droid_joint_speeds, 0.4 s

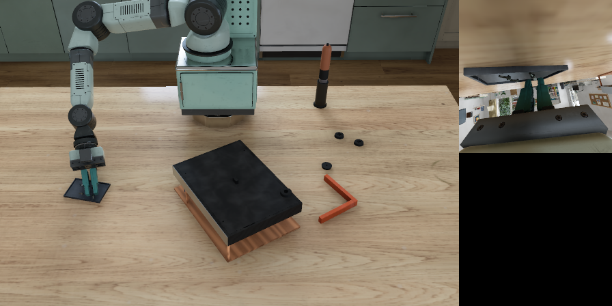R joints 98 93 54 100 -11 6 -94, 424 -357 24, 81 20 -56, -24 97 0, 12. Camera 1460 63 1033, -77 -1 -64, -1 100 -1

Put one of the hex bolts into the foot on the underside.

[0.00, 0.01, 0.00, -0.01, -0.01, 0.00, 0.00, 0.87]
